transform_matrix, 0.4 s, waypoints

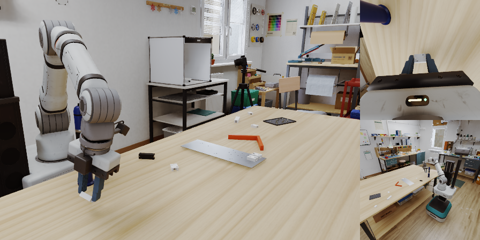R -172 -512 815, -1 27 -96, 17 -95 -26, 31. Base. Camera -544 -1025 1147, 80 54 -25, 56 -83 0
matrix: 0.985 0.172 -0.014 -0.172 0.170 -0.949 0.266 -0.512 0.033 -0.264 -0.964 0.815; gripper: 0.031
base: 0.000 0.000 0.000

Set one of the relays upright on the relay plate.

matrix: 0.901 -0.063 -0.429 -0.166 0.019 -0.983 0.183 -0.512 -0.433 -0.173 -0.884 0.814; gripper: 0.024
